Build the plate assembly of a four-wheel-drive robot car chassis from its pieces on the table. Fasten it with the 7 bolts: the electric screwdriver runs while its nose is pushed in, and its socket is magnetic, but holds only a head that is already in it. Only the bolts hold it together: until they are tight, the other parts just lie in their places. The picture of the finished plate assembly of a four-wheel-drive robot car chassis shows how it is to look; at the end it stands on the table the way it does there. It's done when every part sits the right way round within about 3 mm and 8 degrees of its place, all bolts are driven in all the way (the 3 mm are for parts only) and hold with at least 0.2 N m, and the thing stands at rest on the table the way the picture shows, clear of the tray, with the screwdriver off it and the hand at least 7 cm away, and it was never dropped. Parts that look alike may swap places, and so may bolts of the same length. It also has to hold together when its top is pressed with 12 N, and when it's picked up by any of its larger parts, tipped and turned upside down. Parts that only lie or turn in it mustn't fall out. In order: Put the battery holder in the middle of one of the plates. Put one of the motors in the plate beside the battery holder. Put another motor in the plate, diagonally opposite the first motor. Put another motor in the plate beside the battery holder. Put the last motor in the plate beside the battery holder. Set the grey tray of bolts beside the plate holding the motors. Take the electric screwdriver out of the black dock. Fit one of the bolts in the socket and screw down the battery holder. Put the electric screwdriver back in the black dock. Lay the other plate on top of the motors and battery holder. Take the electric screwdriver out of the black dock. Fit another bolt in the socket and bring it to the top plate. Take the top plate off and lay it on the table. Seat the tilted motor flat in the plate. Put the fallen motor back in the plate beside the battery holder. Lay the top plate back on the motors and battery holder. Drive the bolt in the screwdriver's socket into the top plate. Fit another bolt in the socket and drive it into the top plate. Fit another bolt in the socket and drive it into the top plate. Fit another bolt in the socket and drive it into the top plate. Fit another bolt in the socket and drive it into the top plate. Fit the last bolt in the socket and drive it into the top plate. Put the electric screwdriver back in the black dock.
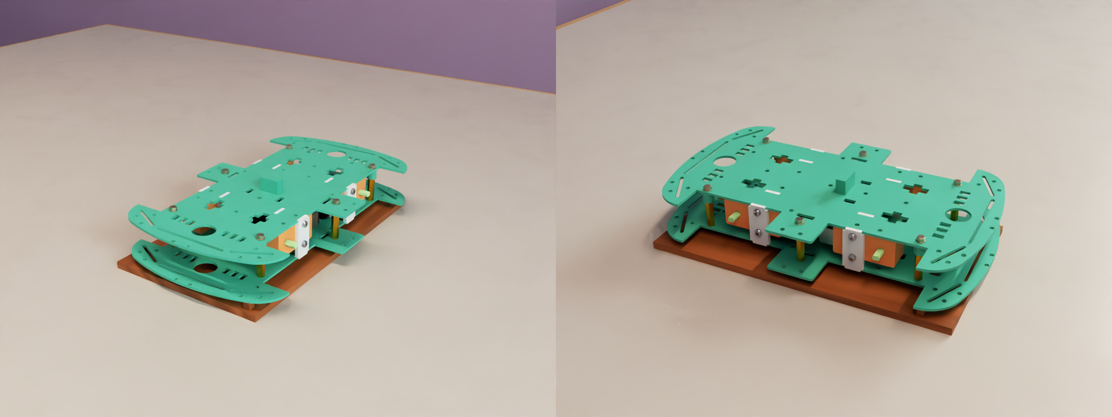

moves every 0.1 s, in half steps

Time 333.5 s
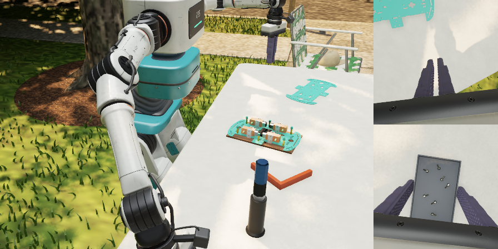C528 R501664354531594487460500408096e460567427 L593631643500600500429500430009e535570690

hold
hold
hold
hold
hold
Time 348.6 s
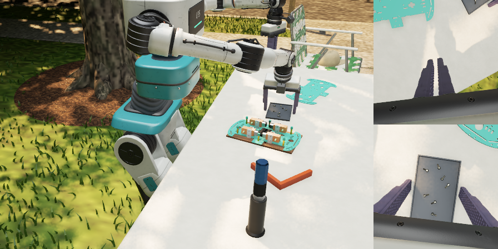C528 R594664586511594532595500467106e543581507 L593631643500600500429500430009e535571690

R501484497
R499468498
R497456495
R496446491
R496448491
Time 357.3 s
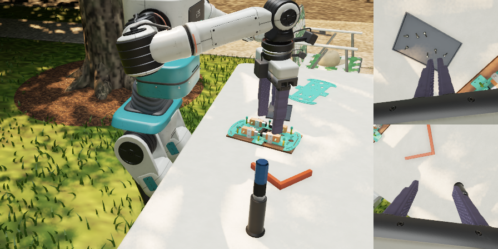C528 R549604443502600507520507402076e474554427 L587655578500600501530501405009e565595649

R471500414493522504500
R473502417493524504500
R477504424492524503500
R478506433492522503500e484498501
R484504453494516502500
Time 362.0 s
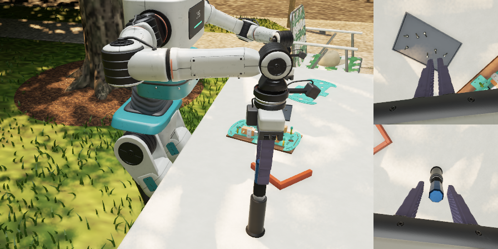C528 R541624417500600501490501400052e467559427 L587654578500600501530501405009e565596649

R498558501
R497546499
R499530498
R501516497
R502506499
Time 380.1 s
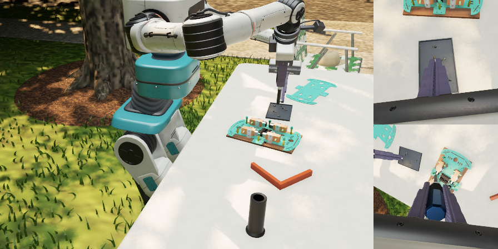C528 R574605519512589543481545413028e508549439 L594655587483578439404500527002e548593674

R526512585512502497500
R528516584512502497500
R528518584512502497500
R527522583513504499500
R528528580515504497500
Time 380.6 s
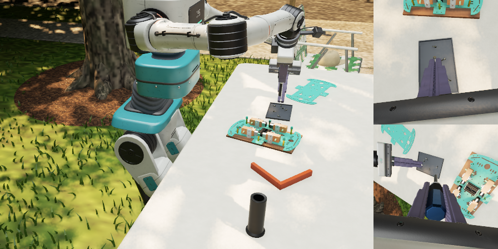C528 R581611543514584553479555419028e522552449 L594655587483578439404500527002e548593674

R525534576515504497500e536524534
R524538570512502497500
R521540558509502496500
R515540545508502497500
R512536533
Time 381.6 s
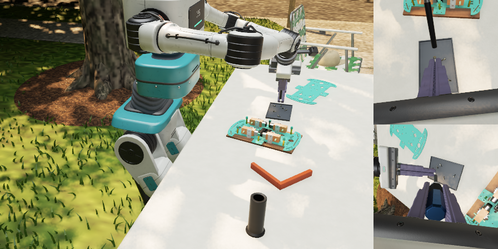C528 R588626564517578560479563425028e533562462 L594655587483578439404500527002e548593674

hold
hold
hold
hold
hold
hold
hold
hold
hold
R500500500
hold
hold
R500498500
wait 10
R500500500501502502500
R505506508505520516500
R509512518509540530500
R506512517511546536500
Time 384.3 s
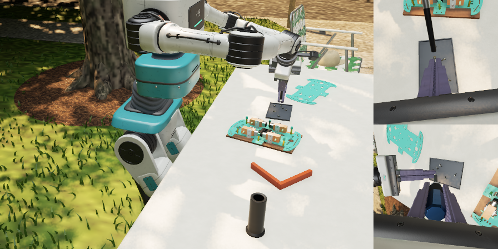C528 R589628566517578561460562432028e534562464 L594655587483578439404500527002e548593674

R504508509511546536500 L500498500
R502506506506530525500
R500504504502508506500
R499502503495476482500
R500502500488450460500
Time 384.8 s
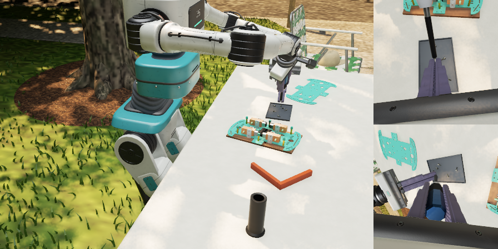C528 R589629567517578561439557444028e536563466 L594655587483578440404500527002e548592674

R500502500486436449500
R500502500484432446500
R501500502483430444500
R500500500486436449500
R501500502497484488500
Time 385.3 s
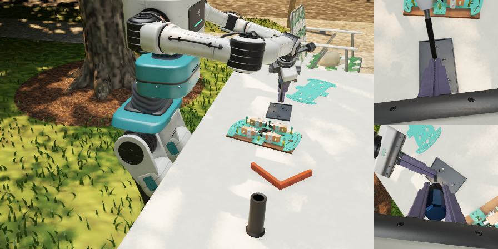C528 R589630568517578561521557421028e535567466 L594654587483578439404500527001e548592674

R501498502509540532500e502486503
R499498503514566551500
R498498501516570554500
R498500501517570556500
R498500501515564550500
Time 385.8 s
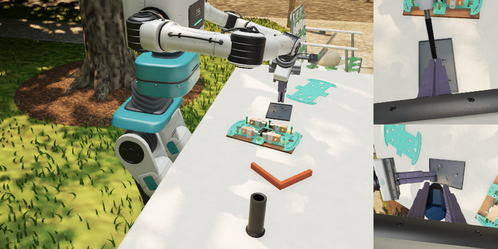C528 R589630568517578560453560435028e536563466 L594654587483578439404500527001e548592674

R500500500505516511500
R499502498492460469500
R502500499486434449500
R503500501484430446500
R502498503484430446500
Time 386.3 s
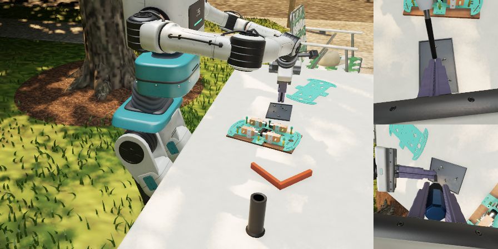C528 R590630568517578561488563423028e535565466 L594654587483578439404500527002e548592674

R500496504486436449500
R498496504496482483500
R497500502509534525500e501488497
R498500501515558545500
R500500500516558547500
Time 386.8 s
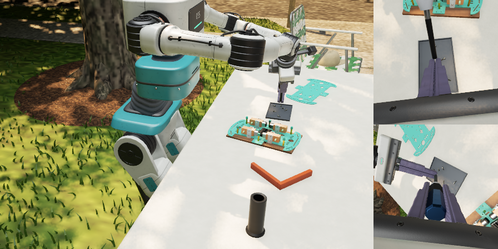C528 R589630568517578560491562422028e536565466 L594655587483578440404500527001e548594675

R501498502
R501502502500500500500
R500500500497490492500
R499496498
R499496498
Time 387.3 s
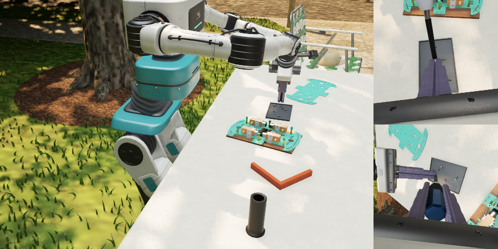C528 R589630568517578561479563425028e536564466 L594654587483578439404500527002e548593674

hold
R500498500
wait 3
R500500500
R501502502 L500502500500500500514
L500502500500500500508
R500500500
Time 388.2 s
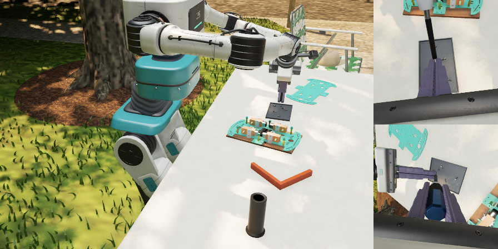C528 R590630568517578561479563425028e536564466 L594655587483578439404500527002e548594674

L499498498
hold
hold
hold
hold
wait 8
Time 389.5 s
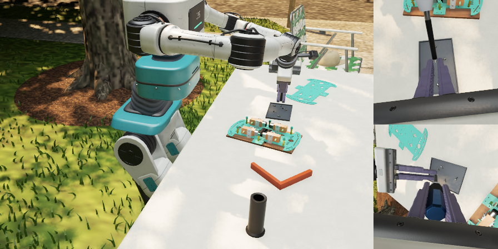C528 R590630568517578561479563425028e536564466 L594654587483578439404500527009e548594674

hold
hold
hold
hold
hold
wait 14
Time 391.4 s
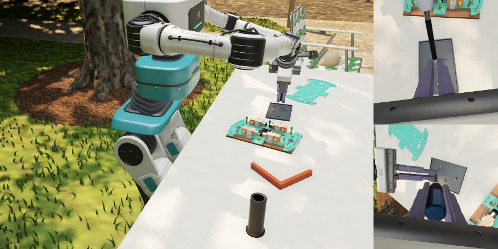C528 R590630568517578561479563425028e536564466 L594654587483578439404500527009e548594674

hold
hold
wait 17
R499498498 L501498502
R498494497 L500496504
R495486489 L499488503500502500500
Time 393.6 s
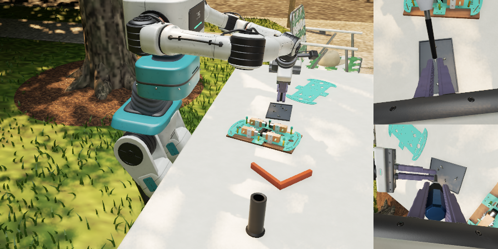C528 R589630568517578561479563425028e535564466 L594654587483578439404500527009e548593675

R493478481496498500500 L498478497500504500500
R485470469487496501500 L496470483500508500500
R476466459477492501500 L494464466500512500500
R467468445468488502500 L492462450501516502500
R458470432460484504500 L489462435499518503500
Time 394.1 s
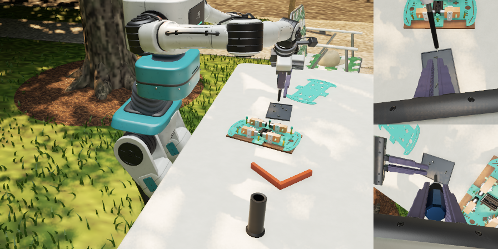C528 R584622557513587548483549415028e533554464 L593646580477578441407500536009e553593670

R450478423456482505500 L487468425498520501500e543502444
R448488419454482506500 L485478422498520501500
R449498424456482509500 L485484417498518501500
R457510433460482509500 L487492413497516502500
R469518448468486506500 L489498412497516502500
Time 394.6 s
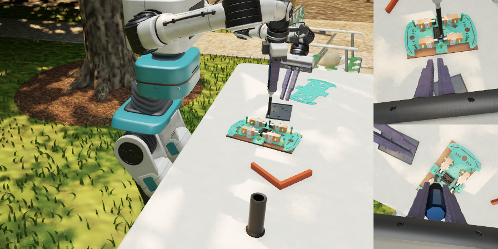C528 R571620537503599510498510401028e531540466 L590640558465576445415499552009e564595651

R479524468480490506500 L486504412497516502500
R490524485488494503500 L487508413497516502500
R497518495 L489516417497518502500
R498510501498500501500 L490524421496518500500
L490532428496516500500
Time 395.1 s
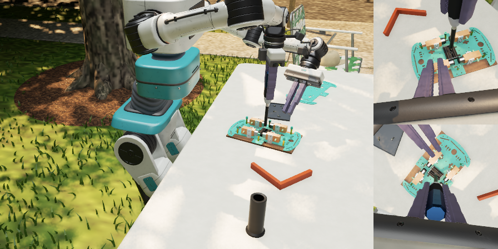C528 R568625533500600499502499400028e533541469 L586643534454573450425498566009e570597626

L492538436496516500500
L493542448496514500500
L493544464497510499500
R500498500 L499540479497506499500
L501532490
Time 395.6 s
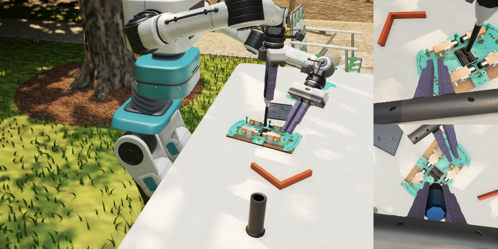C528 R568625533500600499502499400028e533541469 L584655522447570453434500575009e569598607

L501520497500500500500
L500510500
L501504502
hold
hold
hold
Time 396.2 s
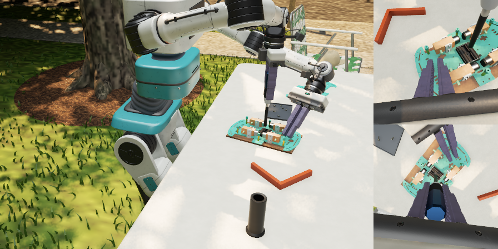C528 R568625533500600499502499400028e533541469 L584658521447570453434500575009e568599606

hold
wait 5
R500500500
R500506500 L500502500
R500514500 L500506500
R500518500 L500510500
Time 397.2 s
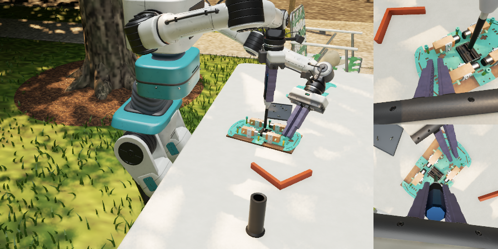C528 R568628533500600499502499400028e533542469 L584658521447570453434500575009e568599605

R498518501 L500510500
R498512501 L500508500
R501506502 L500506500
R502504499
R502502499
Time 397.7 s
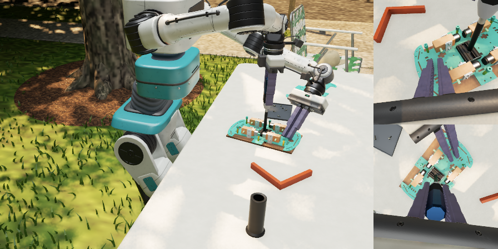C528 R568631533500600499502499400028e534543469 L584659521446570453434500575009e568599605

hold
R501500502
R500500500
hold
R501498497
R503498498
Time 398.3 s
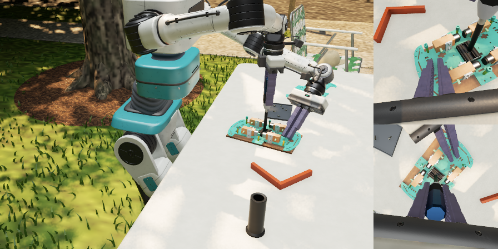C528 R568631533500600499502499400028e534543469 L584659521446570453434500575009e568599605

hold
R499500503
R497500502
hold
hold
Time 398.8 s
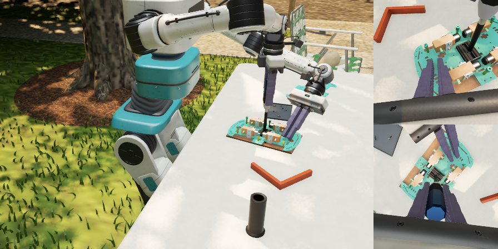C528 R568631533500600499502499400028e534543469 L584659521446570453434500575009e568599605

R501498497
R502500496
R503500498
R501500502
hold
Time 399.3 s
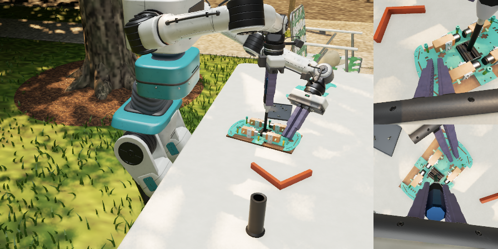C528 R568631533500600499502499400028e534543469 L584659521446570453434500575009e568599605

R498502501
R499504498
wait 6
R500500500
R500496500
R501498502
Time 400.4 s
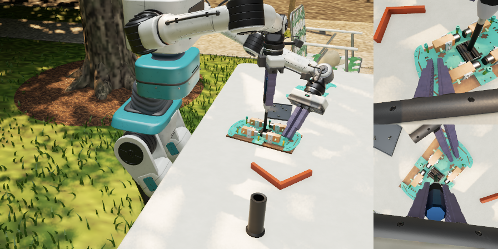C528 R568631533500600499502499400028e534543469 L584659521446570453434500575009e568599605

hold
R500500500
R497500499
R498500497
R502500496
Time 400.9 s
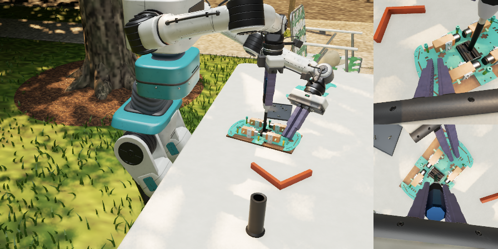C528 R568631533500600499502499400028e534543469 L584659521446570453434500575009e568599605

hold
R503500501
R499500503
hold
R497500499
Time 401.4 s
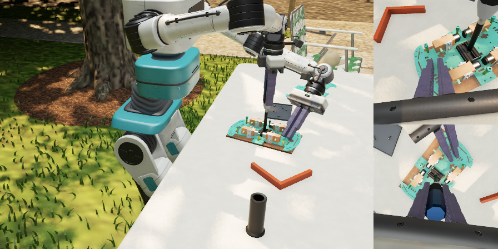C528 R568631533500600499502499400028e534543469 L584659521446570453434500575009e568599605

R498500497
R502500496
R506500498
R504502502
R500502504
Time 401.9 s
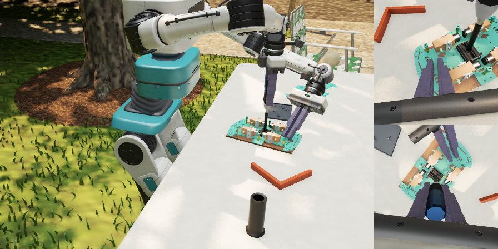C528 R568631532499600499502499400028e534544469 L584659521446570453434500575009e568599605

R498502504
R498502501
R499504498
R502504499
hold
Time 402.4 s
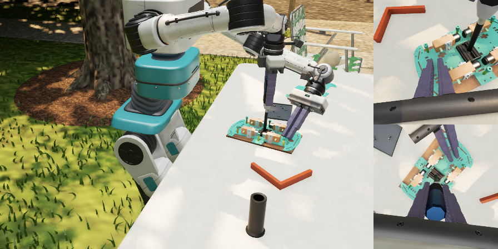C528 R568631533500600499502499400028e534544469 L584659521447570453434500575009e568599605

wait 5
R500500500
R500498500
hold
R500500500
hold
R499500498
R501500497
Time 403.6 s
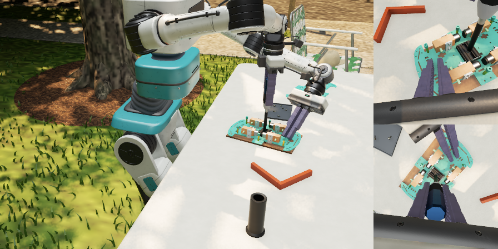C528 R568631533500600500502500400028e534544469 L584659521446570453434500575009e568599605

R502500499
hold
R501500502
R500500500
hold
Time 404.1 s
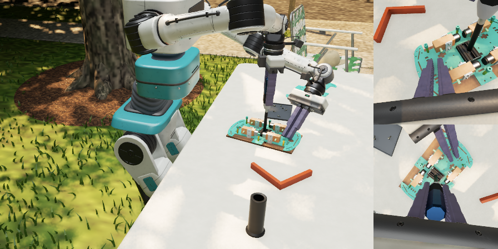C528 R568631533500600499502499400028e534544469 L584659521446570453434500575009e568599605

R499500498
hold
R502500499
R501502502
hold
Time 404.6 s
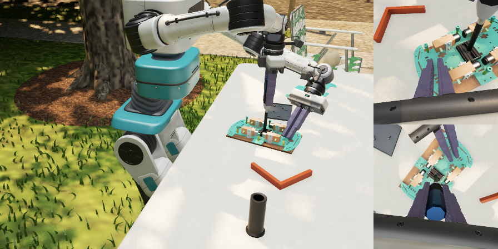C528 R568631533500600499502499400028e534544469 L584659521446570453434500575009e568599605

R498502501
R499502498
hold
R502504499
hold
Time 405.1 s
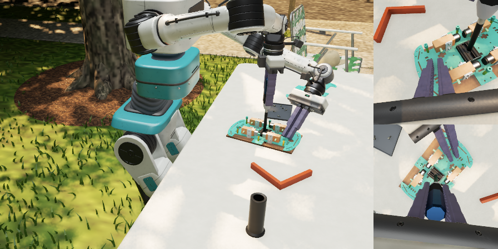C528 R568631532500600499502499400028e534544469 L584659521447570453434500575009e568599605

R500504500
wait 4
R500502500
R500498500
R500498500
hold
R500500500
R502500499
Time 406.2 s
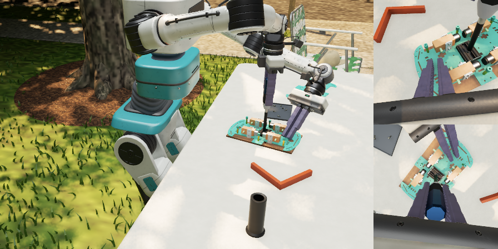C528 R568631533500600499502499400028e534544469 L584659521446570453434500575009e568599605

R503500498
R506500501
hold
R499500503
R496500500
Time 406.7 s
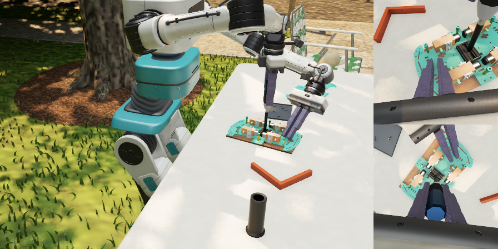C528 R568631533500600499502499400028e534544469 L584659521446570453434500575009e568599605

R497502495e496494498
R501502494
R505502497
hold
R500502504
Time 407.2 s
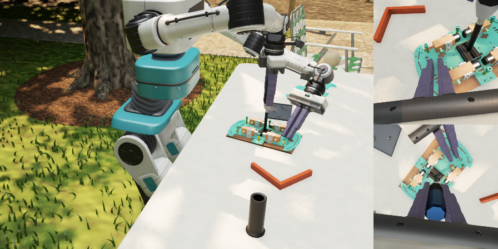C528 R568631532499600499502499400028e534543469 L584659521447570453434500575009e568599605

R498502504
R495502503
R496502498
R501502494
R504504495
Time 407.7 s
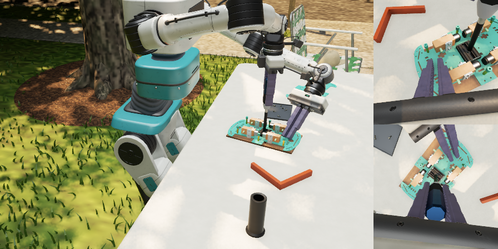C528 R568631532500600500502500400028e534543469 L584659521447570453434500575009e568599605

R503504501
R501506502
hold
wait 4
R500502500
R500498500
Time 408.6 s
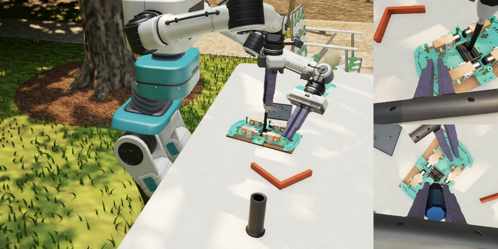C528 R568631533500600499502499400028e534543469 L584659521447570453434500575009e568599605

R500498500
hold
R501500497
R502502499
hold
R501502502
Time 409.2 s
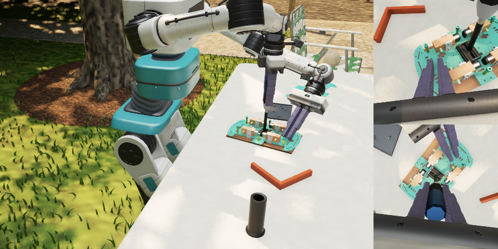C528 R568631532500600499502499400028e534543469 L584659521447570453434500575009e568599605

hold
R500502500
hold
R502502499
hold
R503502501
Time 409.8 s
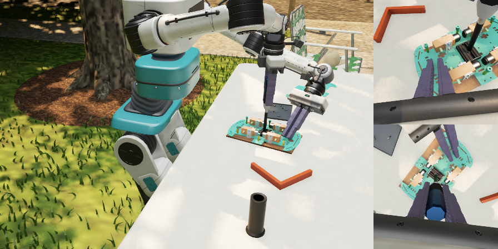C528 R568631533499600499502499400028e534543469 L584659521447570453434500575009e568599605

hold
R501502502
R500502500
R502502499
hold
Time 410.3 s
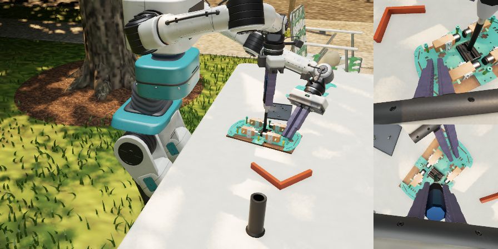C528 R568631533500600499502499400028e534543469 L584659521447570453434500575009e568599605

R504504500
hold
R501504502
hold
R500504500
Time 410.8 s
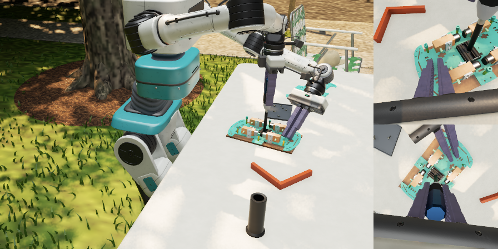C528 R568631533499600499502499400028e534543470 L584659521447570453434500575009e568599605

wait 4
R500502500
R502498499
hold
hold
R503500501
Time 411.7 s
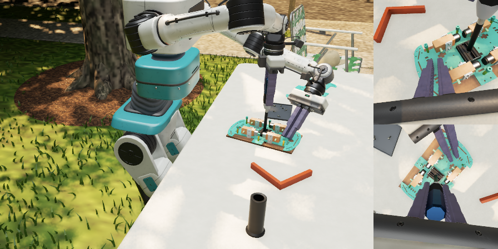C528 R568631532500600499502499400028e534543469 L584659521446570453434500575009e568599605

hold
R499500503
R497502502
R497502499
R500502496
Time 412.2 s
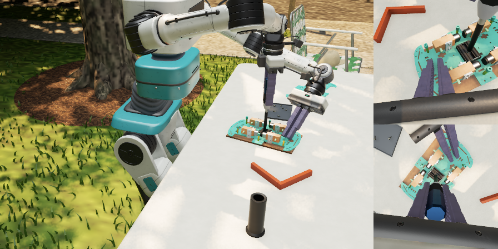C528 R568631533500600499502499400028e534543469 L584659521447570453434500575009e568599605

R502502496
R504502500
R503502501
R499502503
R498504501
